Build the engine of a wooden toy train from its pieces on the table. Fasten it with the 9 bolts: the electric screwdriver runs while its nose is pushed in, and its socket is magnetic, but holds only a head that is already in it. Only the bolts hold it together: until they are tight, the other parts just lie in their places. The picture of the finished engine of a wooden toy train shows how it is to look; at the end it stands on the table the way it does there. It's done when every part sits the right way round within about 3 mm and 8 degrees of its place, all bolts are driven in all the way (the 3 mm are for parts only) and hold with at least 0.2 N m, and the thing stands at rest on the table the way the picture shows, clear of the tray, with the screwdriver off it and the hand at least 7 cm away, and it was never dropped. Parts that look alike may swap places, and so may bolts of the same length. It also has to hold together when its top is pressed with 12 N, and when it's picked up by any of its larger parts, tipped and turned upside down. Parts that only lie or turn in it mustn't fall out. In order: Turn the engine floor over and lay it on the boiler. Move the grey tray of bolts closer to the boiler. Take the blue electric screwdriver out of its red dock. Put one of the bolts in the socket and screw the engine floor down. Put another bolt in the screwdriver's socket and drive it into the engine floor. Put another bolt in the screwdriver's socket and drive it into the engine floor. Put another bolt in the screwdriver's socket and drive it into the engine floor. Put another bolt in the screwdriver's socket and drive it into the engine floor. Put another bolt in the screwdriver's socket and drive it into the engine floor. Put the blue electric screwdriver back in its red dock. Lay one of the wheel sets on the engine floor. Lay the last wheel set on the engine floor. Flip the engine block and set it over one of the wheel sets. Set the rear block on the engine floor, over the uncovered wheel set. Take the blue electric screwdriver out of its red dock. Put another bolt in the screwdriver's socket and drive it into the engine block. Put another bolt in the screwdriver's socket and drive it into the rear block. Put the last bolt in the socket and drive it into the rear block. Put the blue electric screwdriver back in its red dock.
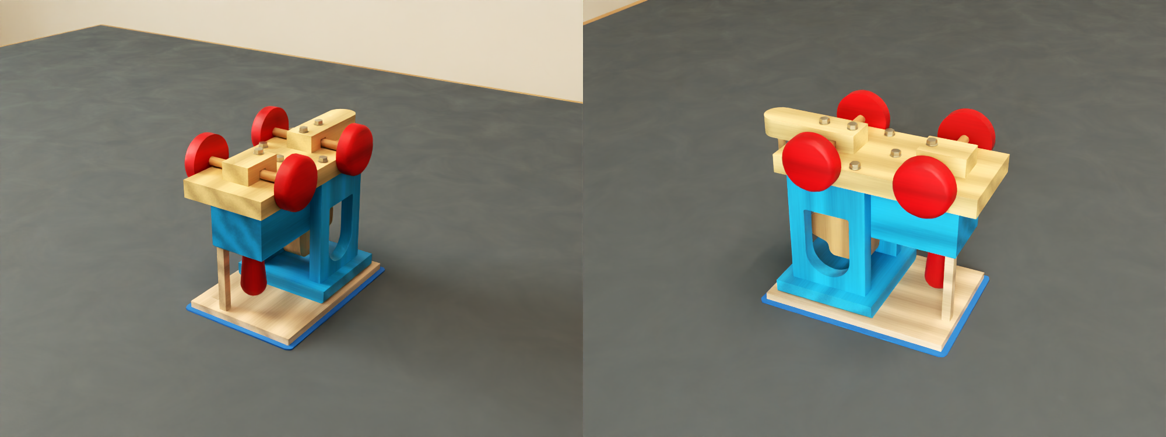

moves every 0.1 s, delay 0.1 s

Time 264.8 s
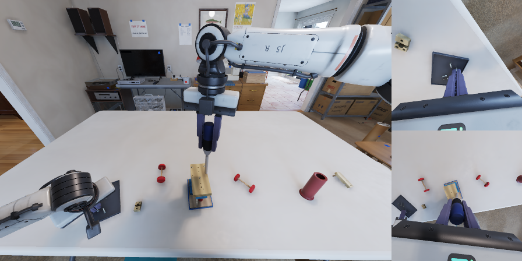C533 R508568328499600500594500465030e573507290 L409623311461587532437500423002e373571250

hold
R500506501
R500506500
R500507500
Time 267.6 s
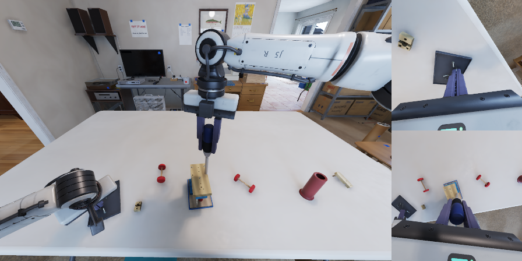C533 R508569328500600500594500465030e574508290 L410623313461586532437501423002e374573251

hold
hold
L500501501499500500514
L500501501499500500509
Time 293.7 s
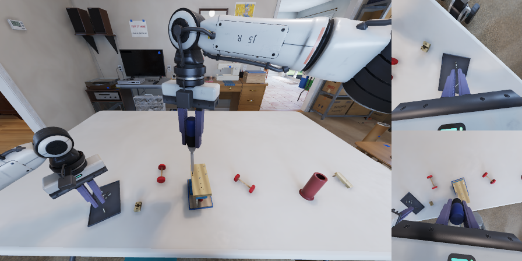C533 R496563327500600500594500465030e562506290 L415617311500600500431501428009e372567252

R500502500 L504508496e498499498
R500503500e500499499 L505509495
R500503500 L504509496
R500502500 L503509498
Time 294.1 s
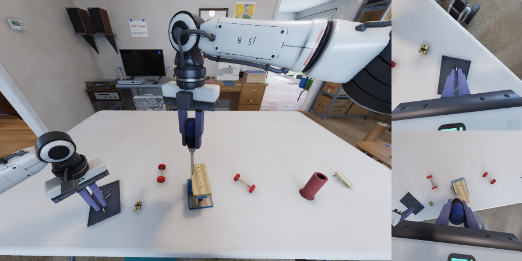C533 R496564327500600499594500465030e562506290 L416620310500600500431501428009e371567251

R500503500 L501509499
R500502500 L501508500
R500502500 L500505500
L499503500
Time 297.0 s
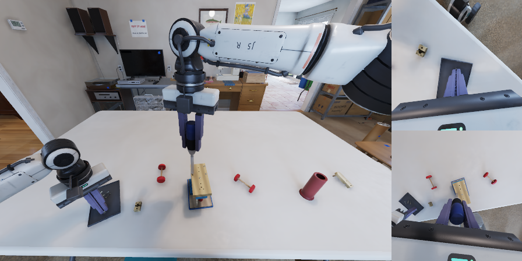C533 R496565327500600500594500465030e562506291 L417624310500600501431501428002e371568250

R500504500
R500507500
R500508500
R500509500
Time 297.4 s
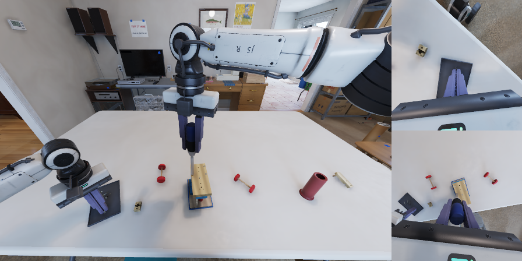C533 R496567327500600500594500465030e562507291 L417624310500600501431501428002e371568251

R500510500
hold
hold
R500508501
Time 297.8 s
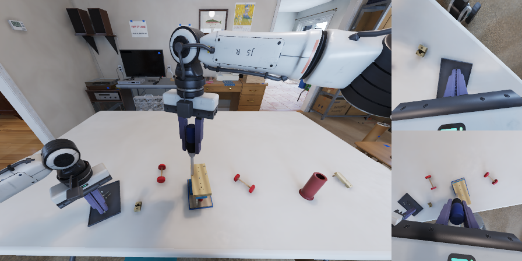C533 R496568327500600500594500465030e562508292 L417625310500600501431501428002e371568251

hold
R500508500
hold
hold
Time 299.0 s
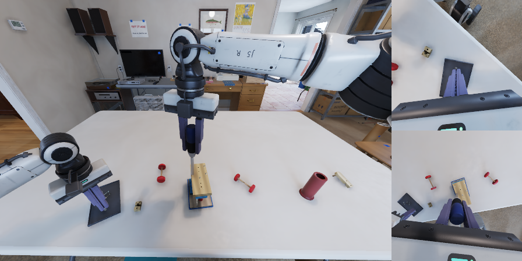C533 R496568327500600500594500465030e563509292 L422618310504600502433504426002e373568253

L545480506500486484500
L549481507500483480500
L551482508499482478500
L551481508497483477500
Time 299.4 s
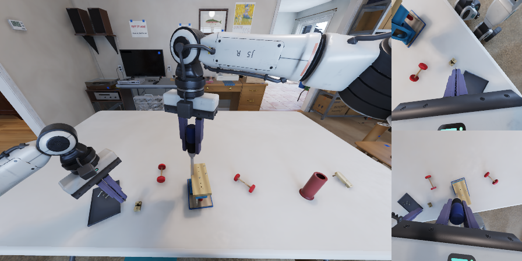C533 R496568327500600500594500465030e563509292 L446608313534594506460520411002e376572257

L551479507496483477500
R500509501 L551478506495484477500
L551478507493485477500
L550479509492485477500
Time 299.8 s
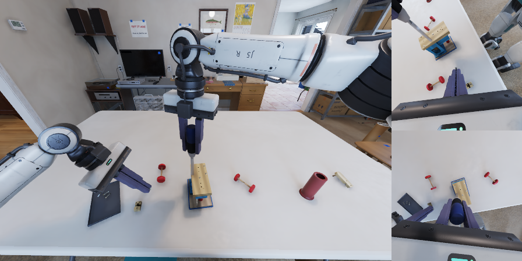C533 R496569327500600500594500465030e563509292 L466599316559580509487521403002e381578259

L550479509491486477500
L549478508491487476500
L545482507491489479500
L539489506492492483500
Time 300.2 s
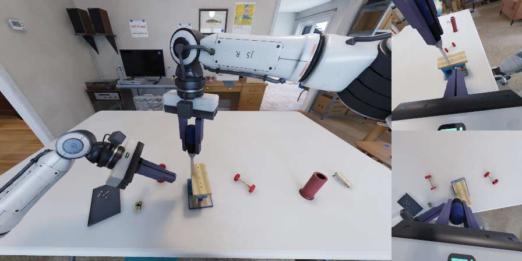C533 R496569327500600500594500465030e563509292 L487590319580558513511507401002e389587261

L532499505495495489500
L525509503
L517514502500499499500
R500508500 L509514501
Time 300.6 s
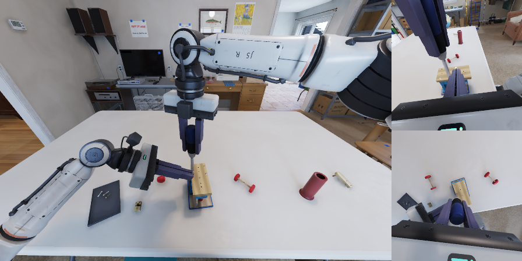C533 R496569327500600500594500465030e563509292 L498592320585550514516501401002e395592262

L504511501
L501508501
L500506501
R500508500 L500505501
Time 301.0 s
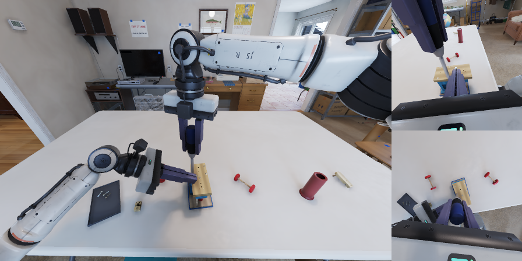C533 R496569327500600500594500465030e563509292 L499596320585550514516501401002e396594261

L500503501
L500502500
R501508501
hold
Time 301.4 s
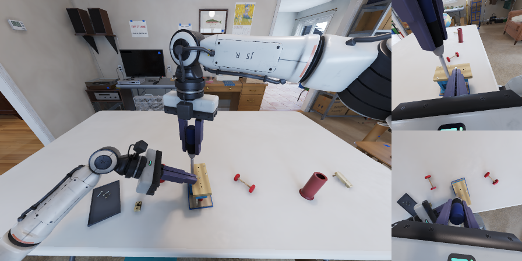C533 R496569327500600500594500465030e563509292 L500596320585550515516501401002e396594260

hold
hold
R500508500
hold
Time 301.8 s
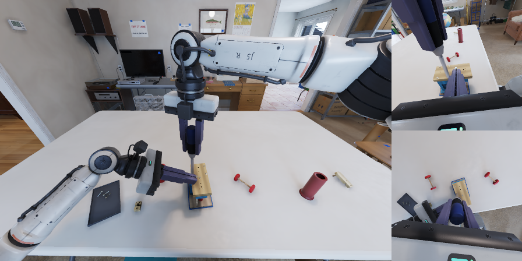C533 R496569327499600500594500465030e563509292 L500596320585550515516501401002e396594260

hold
R500509501
hold
hold
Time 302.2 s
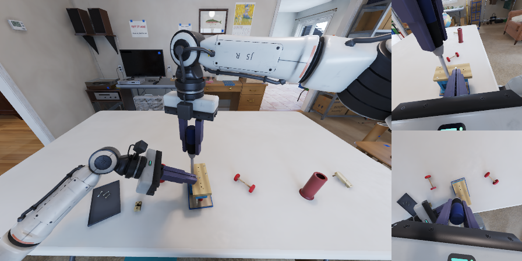C533 R496569327500600500594500465030e563509292 L499596320585550515516501401002e396594260

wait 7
R500508500
R500507500
R500503500
R500498500
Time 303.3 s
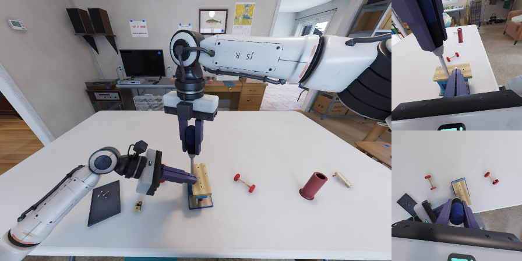C533 R496569327500600500594500465030e563509292 L500596320585550514516501401002e396594260

R500491500
R500483500 L499500501
R500473500 L498496500500500500500
R500471499 L497490500500501498500
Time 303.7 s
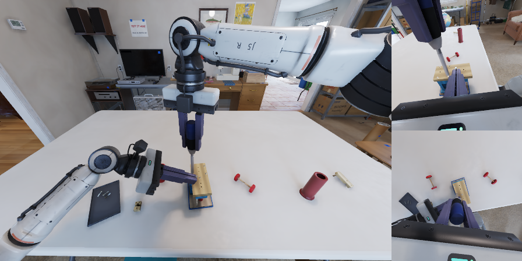C533 R496562327500600500594500465030e562506291 L499595320585550514516501401002e395594260

R500476492 L493487497500502495500
R499483484 L489488493501503491500
R499490477 L492492484501504487500
R499495471 L497498476501505485500
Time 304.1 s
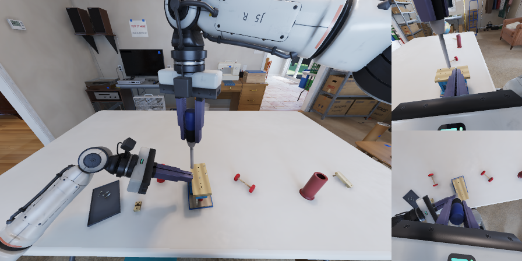C533 R496554320500600500594500465030e563502288 L496591316592539511512500401002e393595254

R500498468 L501501470501505484500
R501498467 L503502468501504485500
R500499468 L504503472501504487500
R500499471 L503503477501503489500
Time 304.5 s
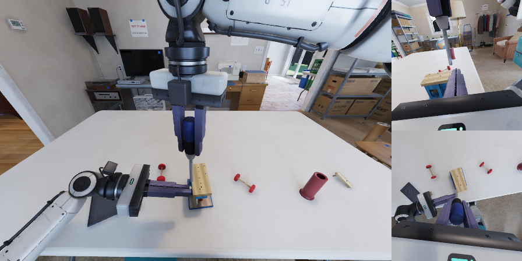C533 R496554306500600500594500465030e568499286 L497591304598518505505500400002e393602239

R501499478 L502502486501502493500
R501498487 L501501493
R500499494 L501500498500501500500
hold
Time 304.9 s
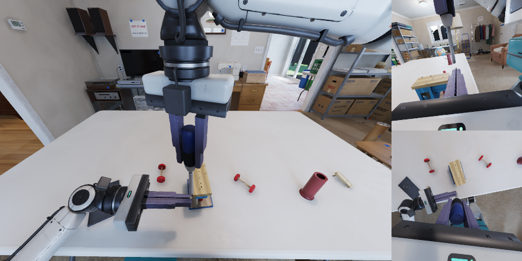C533 R496553300500600500594500465030e569498285 L497592300599511504504501400002e394604234

hold
hold
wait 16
R499502500
R499504500
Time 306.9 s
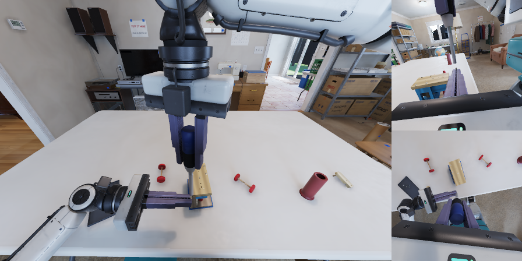C533 R496554300500600500594500465030e569498285 L497592300599511503503501400002e394604234

R499506499
R499506499500499500500
R500505500500494500500
R500503500500488500500
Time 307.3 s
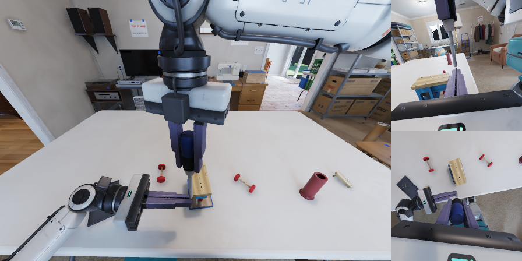C533 R496557299500600499595500469030e569499286 L497592300599511503503501400002e394604234

R500500500500481500500
R499499500500475500500
R500500499500472500500
R501499499500472500500
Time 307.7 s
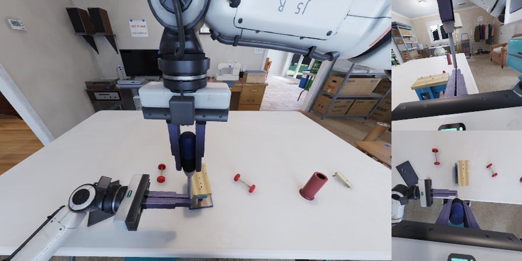C533 R496557299500600500600500509030e569502288 L497592300599512503503500400002e394604234

R501499500500472500500
R501500501500472500500
R500500501500472500500
R500499501500473500500
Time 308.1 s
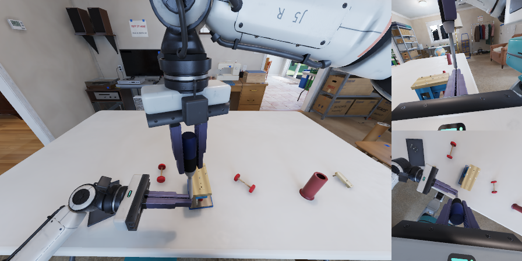C533 R496557299500600499589500545030e569506290 L497592300599512504504501400002e394604234

R500499501500474500500
R499500500500479500500
R499500499500496500500
R500500498500515500500
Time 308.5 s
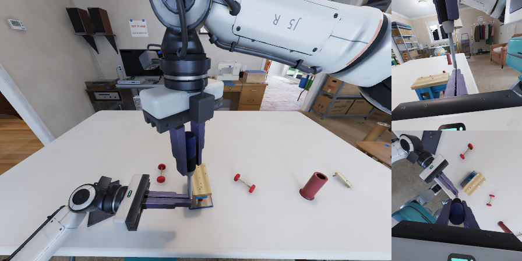C533 R495557299500600499575500566030e568507291 L497592300599512503503501400002e394604234

R501499499500525500500
R501499499500528500500
R500500500500528500500
R500500500500527500500
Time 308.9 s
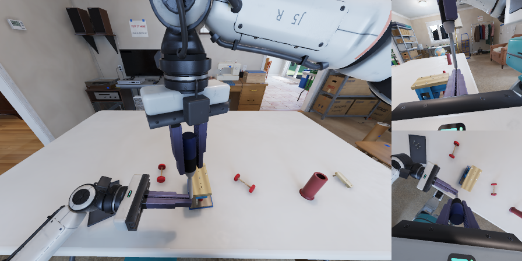C533 R496557299500600499595500532030e569505289 L497592300599511503503501400002e394604234

R499499500500528500500e500489494
R499499500500528500500
R499499500500528500500
R499499500500527500500
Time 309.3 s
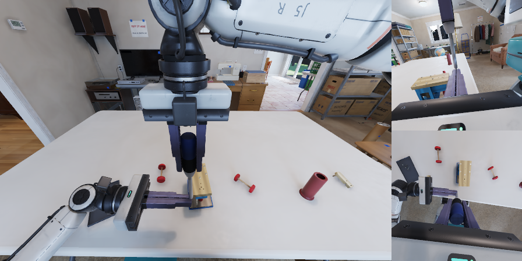C533 R495557299500600499599500490030e569501287 L497592300599511503503501400001e394604234

R499499500500522500500
R499499499500516500500
R500499499500508500500
hold
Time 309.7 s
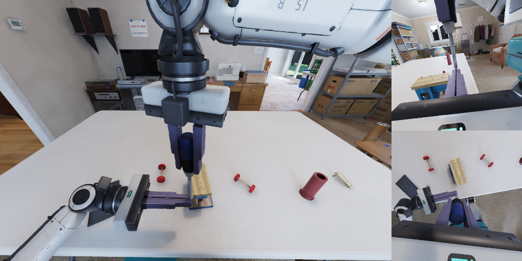C533 R495557299500600500594500465030e569499286 L497592299599511503503501400001e394604234

hold
hold
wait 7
R500498500
R500496500
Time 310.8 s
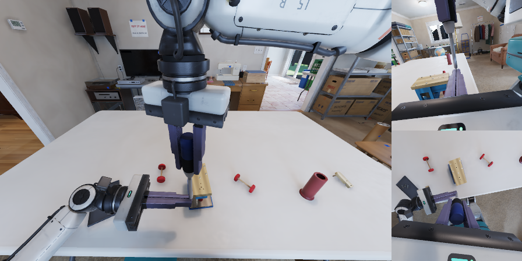C533 R495557299500600500594500466030e569499286 L497592300599511503503501400000e394604234

R500493500
R500491501
R500490501
R500492500 L500500500
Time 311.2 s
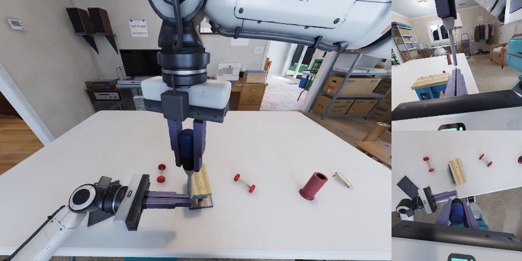C533 R495554300500600499594500466030e568498285 L497592300599511504503501400001e394604234

R500495499
R500497500
R500499500500501500500
hold
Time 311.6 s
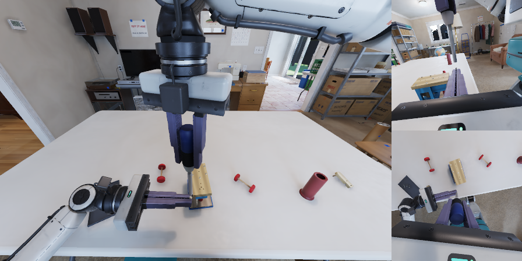C533 R495552299500600499594500465030e568497285 L497592300599511503503500400002e394604234

hold
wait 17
R500501500
R500505500
R501507500
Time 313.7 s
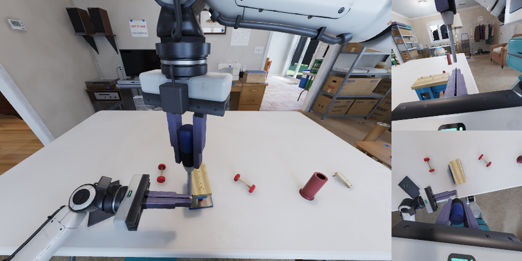C533 R495553299500600499594500465030e568498285 L497592300599511503503501400002e394604234

R501508500
R500506500500497500500
R499505500500494500500
R499502500500486500500
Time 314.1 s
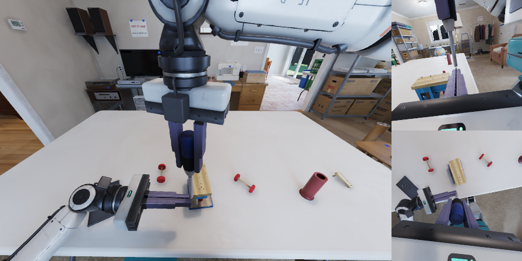C533 R496557299500600499595500468030e569499286 L497592300599511503503501400002e394604234

R499500500501477500500
R500500500500473500500
R501500499500472500500
R501500500500472500500
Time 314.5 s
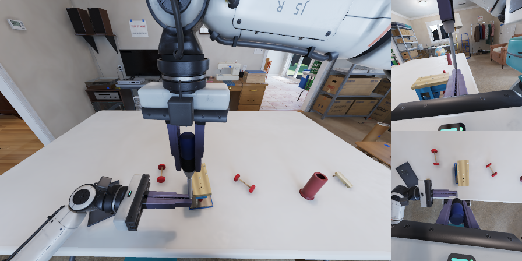C533 R495557299500600499600500502030e569503288 L497592300599512504503501400002e394604234

R502499500500472500500
R501499501500472500500
R501500501500472500500
R500500501500472500500
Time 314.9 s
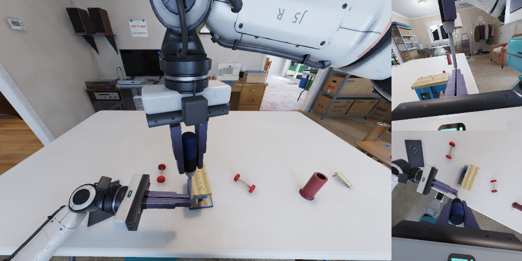C533 R496557299500600500590500543030e569506290 L497592300599512503503500400002e394604234

R499500500500473500500
R499500499500487500500
R499500499500504500500
R499500499500517500500
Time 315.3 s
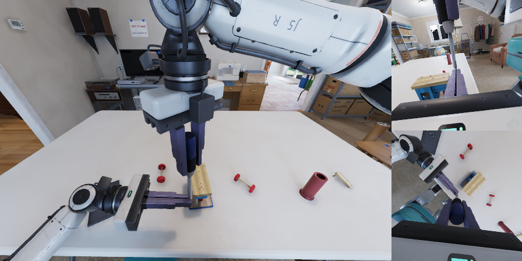C533 R495557299500600500575500566030e568507291 L497592300599512503503501400002e394604234

R500500499500525500500
R500500499500528500500
R501500500500528500500
R500500500500528500500e502491495
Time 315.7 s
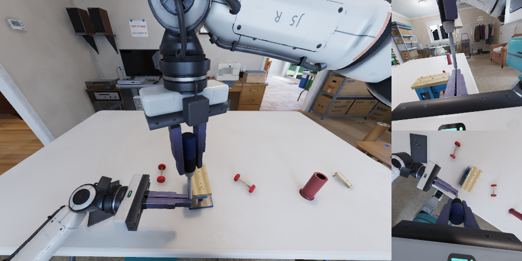C533 R495557299500600500594500534030e569505289 L497592300599512503503501400002e394604234

R500500501500528500500
R499500500500528500500
R499500500500528500500
R499500500501525500500
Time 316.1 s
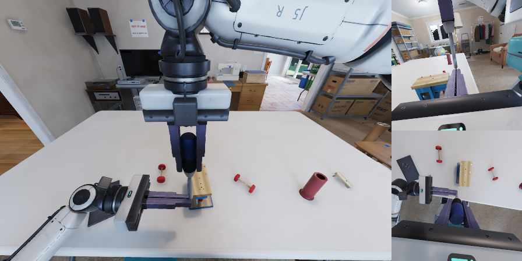C533 R495557299500600499600500491030e569501287 L497592300599512504503500400002e394604234

R499499500500522500500
R500499500500514500500
R500499500
hold
